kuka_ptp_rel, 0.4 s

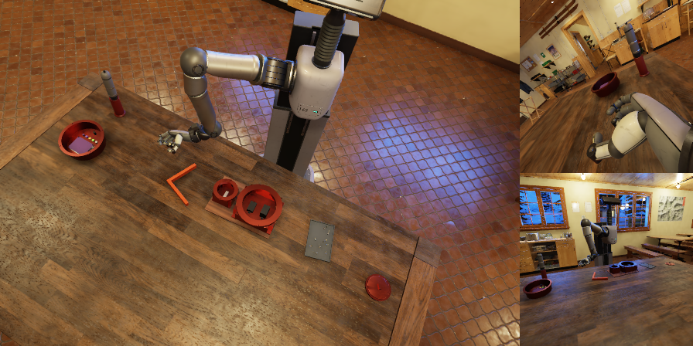R joints 137 55 -33 128 9 88 82, 304 -514 122, 84 -48 -24, -52 -84 -15, 23, tips 14 13 91, 14 62 91, 5 37 62, -8 34 56. Torso joints 752. Base. Camera 979 -151 1168, -52 1 -85, -15 98 10

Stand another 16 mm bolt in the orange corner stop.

PTP_REL {A1 -7.44, A2 6.32, A3 27.06, A4 -0.36, A5 20.65, A6 6.21, A7 -6.73}
GRIP(6.6)
SET_thumb({thumb_x 0.5, thumb_y 7.4, thumb_z -0.2})
SET_index({index_x 0.1, index_y -6.1, index_z 0.2})
